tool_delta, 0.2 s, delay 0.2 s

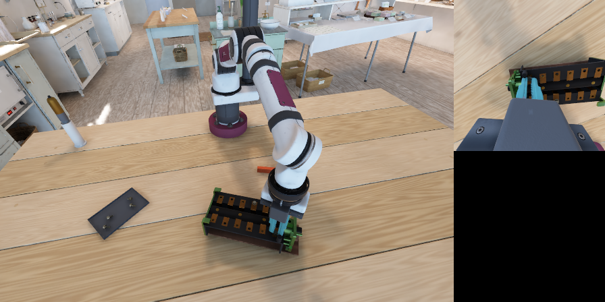R 94 450 235, 0 100 1, -89 0 45, 8. Camera 539, -3 66 75, 100 4 0

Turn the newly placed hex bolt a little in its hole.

R500500500500500500515
